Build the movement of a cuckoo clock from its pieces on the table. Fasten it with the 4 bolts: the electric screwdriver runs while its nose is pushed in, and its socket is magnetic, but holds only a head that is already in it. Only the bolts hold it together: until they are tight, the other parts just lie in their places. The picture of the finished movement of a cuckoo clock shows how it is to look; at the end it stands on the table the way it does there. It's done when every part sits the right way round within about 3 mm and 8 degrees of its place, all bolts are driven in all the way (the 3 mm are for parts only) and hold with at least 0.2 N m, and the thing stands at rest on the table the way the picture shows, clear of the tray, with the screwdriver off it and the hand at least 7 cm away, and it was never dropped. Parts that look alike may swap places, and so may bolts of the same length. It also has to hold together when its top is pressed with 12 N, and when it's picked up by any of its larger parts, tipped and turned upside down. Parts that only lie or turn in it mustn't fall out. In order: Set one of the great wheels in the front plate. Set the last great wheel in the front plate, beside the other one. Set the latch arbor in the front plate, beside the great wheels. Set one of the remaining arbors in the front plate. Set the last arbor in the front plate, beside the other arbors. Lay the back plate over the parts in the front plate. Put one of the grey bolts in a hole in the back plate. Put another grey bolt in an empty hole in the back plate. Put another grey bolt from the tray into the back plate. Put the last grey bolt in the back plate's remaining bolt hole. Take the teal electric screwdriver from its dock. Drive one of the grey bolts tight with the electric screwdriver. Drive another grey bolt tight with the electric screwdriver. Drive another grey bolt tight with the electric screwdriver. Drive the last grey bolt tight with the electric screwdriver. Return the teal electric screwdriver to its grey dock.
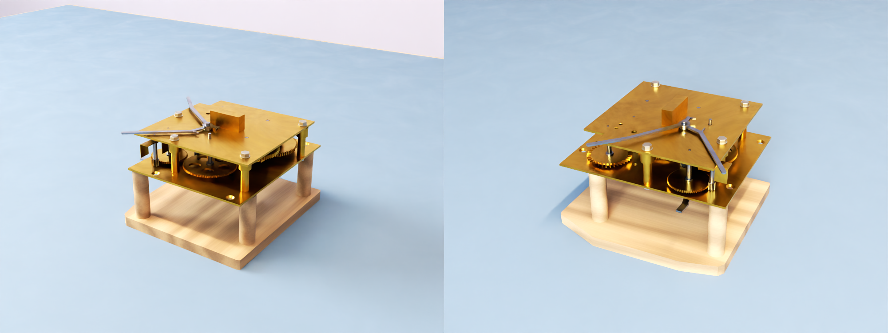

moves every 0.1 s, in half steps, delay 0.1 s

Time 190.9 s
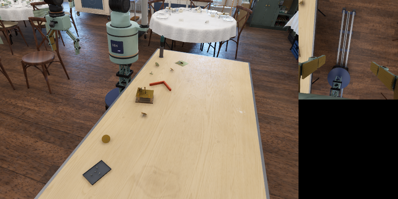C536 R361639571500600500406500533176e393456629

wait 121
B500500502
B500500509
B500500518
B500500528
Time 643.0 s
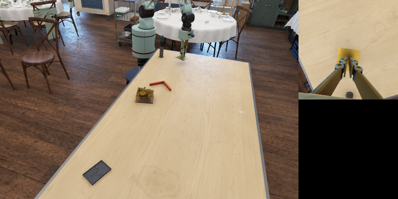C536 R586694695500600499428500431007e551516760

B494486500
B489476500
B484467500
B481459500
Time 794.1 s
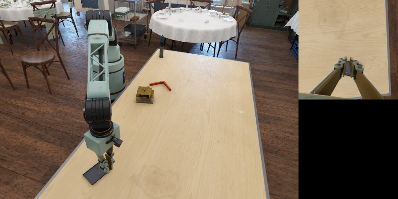C536 R455698388500600500434500425012e441567496

R486502509500562500503
R486500509500564500503
R486502509500564500503
R488504507501562502496
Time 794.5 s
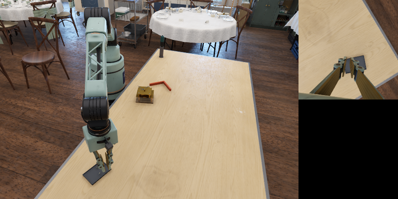C536 R451698390499600499406499465015e439565497

R489504509501562502500
R489506509500564500500
R488504507500564500500
R488502507500562500500
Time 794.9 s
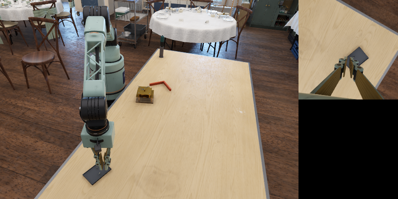C536 R449699392499600499401499513011e438563498

R491504508502562499500
R491502508500564500500
R490502506500564500500
R491502508500562500500
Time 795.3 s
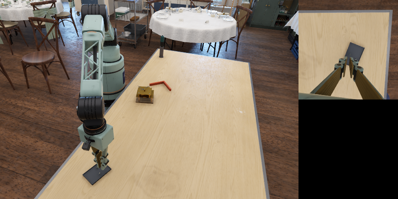C536 R447700394499600500419499558011e437562498

R488502507500562500500
R489504509501562502500
R488504507501562502500
R490504506500564500500
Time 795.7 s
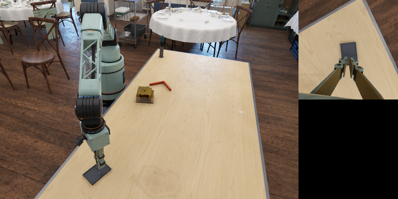C536 R445701396498600500455499589011e435561499

R488504507500564500500
R489504509500564500500
R489506509500562500500
R488504507500562500500
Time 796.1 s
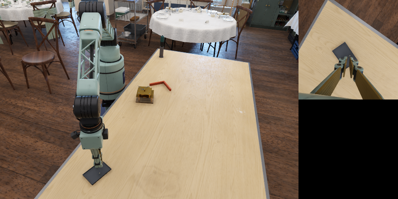C536 R443702398499600501503499600011e434559499

R486504509500564500500
R486506509500564500500
R486504509500560500500
R488504510500556500500
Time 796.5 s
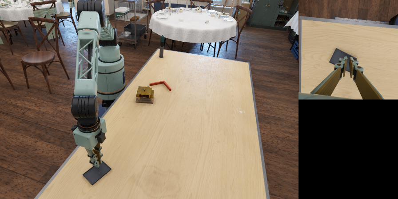C536 R440703399499600501549500587011e432558500

R486506512500552500500
R488512510500540500500
R491514505500528500500
R495510504
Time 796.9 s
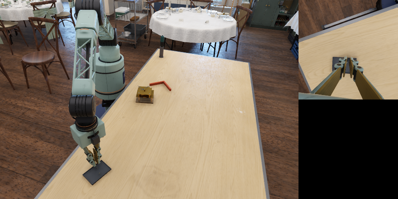C536 R437705401499600501576500565011e431557500

hold
R500500500500500500500
R500500500
hold
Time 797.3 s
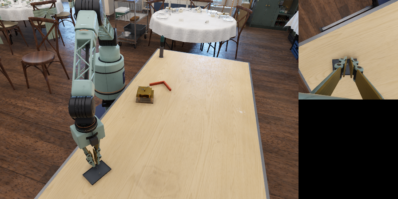C536 R437706402499600501579500562011e430557500

hold
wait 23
R502500496500504500500
R505502491500510500500
R511506483500518500500
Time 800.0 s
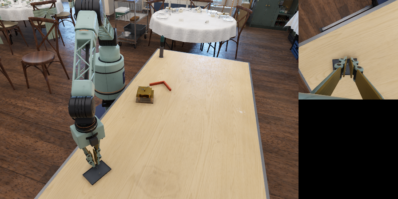C536 R438706401499600501581500559011e431558500

R514508476500526500500
R515508474500526500500
R512508480500522500500
R508504488498512501500
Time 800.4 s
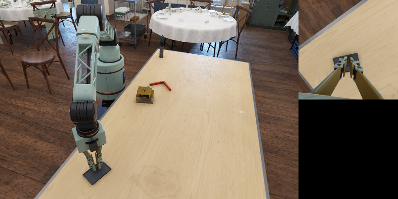C536 R440707396499600502590500543011e432564497

hold
hold
hold
hold
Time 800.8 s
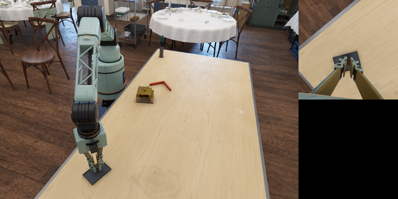C536 R441707395499600501591501542011e433564497

hold
R500502500
R500506500500502500500
R500510500
R500510500
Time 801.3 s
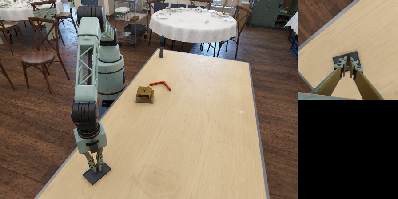C536 R441708395499600501591501541011e433564496

R500510500
R500510500
R500500500
hold
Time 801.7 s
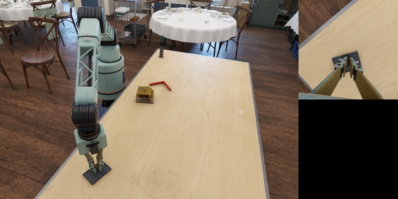C536 R441710395499600501591501541011e433565496

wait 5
R500500500500500500489
hold
hold
hold
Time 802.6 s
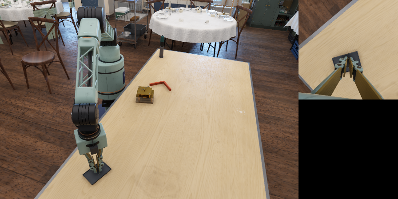C536 R441709395499600501591501541006e433565496

hold
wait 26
R502490499500498500500
R500468497500492500500
R496454485500482500500
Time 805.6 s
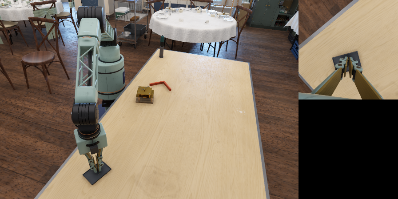C536 R441707395499600501590501544006e433563497

R490454464502470499500
R489480452502464499500
R490520456502464499500
R493546467500472500500
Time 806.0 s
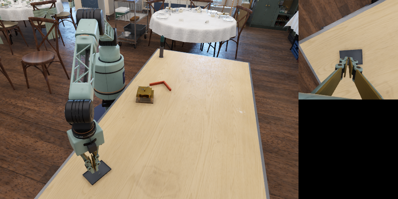C536 R439702387499600502577499564006e431571493

R496548483497484500500
R498532494496492501500
R499514498
hold
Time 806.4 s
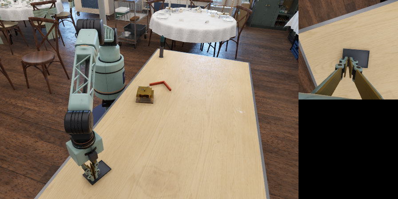C536 R438709384499600501571500570006e431576491

hold
hold
R500500500500500500515
R500500500500500500504
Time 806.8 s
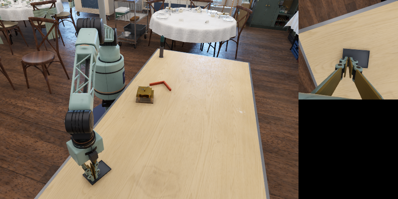C536 R438709385499600501571500570010e431576491

hold
hold
hold
hold
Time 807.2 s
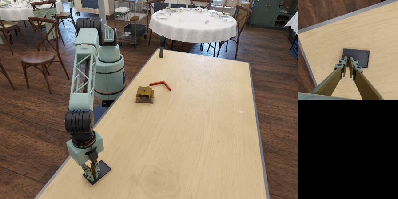C536 R438709385499600501571500570010e431576491

hold
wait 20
R495492504
R488478510
R478476521
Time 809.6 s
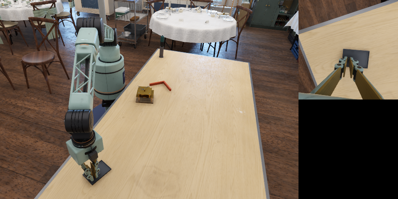C536 R437707386499600501571501570010e431573492

R472488529
R477500522
R491500511
R500500503
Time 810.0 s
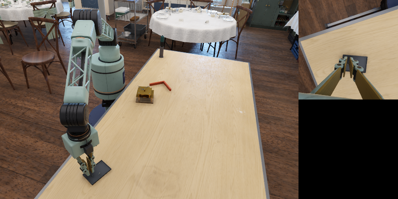C536 R433706390499600500571501570010e428567495

hold
hold
hold
hold
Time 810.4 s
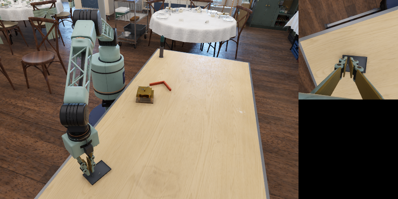C536 R433706390499600501571500570010e428568495

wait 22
R502502499
R503508495500496500500
R505512491500492500500
R505510493500494500500
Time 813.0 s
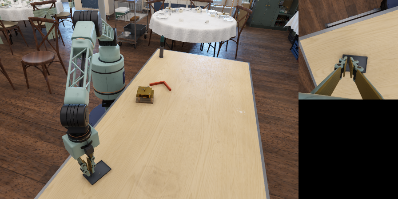C536 R433707389499600501569500572010e428570494

hold
hold
hold
hold
